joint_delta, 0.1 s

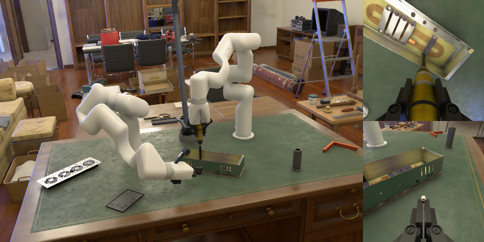R joints -45 60 56 113 29 52 -127, 507 -85 73, -27 91 -30, 96 28 0, 2. L joints 39 -6 14 131 2 54 49, 312 -11 180, 0 0 -100, -7 -100 0, 33. Camera 1867 -446 856, -91 20 -36, 23 97 -5

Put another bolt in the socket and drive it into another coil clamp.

R500500500500500500500498 L500505501505499493502467
